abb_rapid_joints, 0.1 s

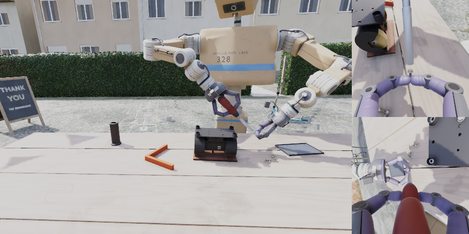R joints 84 28 -98 97 -39 10 -111, 392 -11 161, -3 69 -72, 0 -72 -69, 23, tips 0 -20 130, 0 19 130. L joints 55 34 -73 85 -53 4 127, 394 85 56, 1 -69 -72, -100 1 -2, 0, tips 0 8 127, 0 -7 128. Torso joints 509. Base. Camera 1184 -59 366, -93 -24 -28, -24 97 -2
T_ROB_R: MoveAbsJ [84.0,27.9,-97.9,97.1,-39.5,10.1,-110.9], vmax, fine, tool0;
T_ROB_R: g_MoveTo 22.6;
T_ROB_R: Set_thumb [0.0,-20.2,129.6];
T_ROB_R: Set_index [0.0,18.9,129.8];
T_ROB_L: MoveAbsJ [55.0,34.1,-72.6,85.2,-53.1,4.4,126.9], vmax, fine, tool0;
T_ROB_L: g_MoveTo 0.0;
T_ROB_L: Set_thumb [0.0,7.8,126.9];
T_ROB_L: Set_index [0.0,-7.1,127.7];
Set_torso [509.1];
Set_base [0.0,0.0,0.0];

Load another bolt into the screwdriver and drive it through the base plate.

T_ROB_R: MoveAbsJ [83.8,27.6,-97.9,96.9,-39.4,9.8,-110.9], vmax, fine, tool0;
T_ROB_R: g_MoveTo 7.7;
T_ROB_R: Set_thumb [0.0,-7.1,122.5];
T_ROB_R: Set_index [0.0,-3.0,116.8];
T_ROB_L: MoveAbsJ [53.9,34.7,-71.8,86.2,-52.1,4.1,127.9], vmax, fine, tool0;
T_ROB_L: Set_thumb [0.0,0.4,121.7];
T_ROB_L: Set_index [0.0,7.9,115.8];
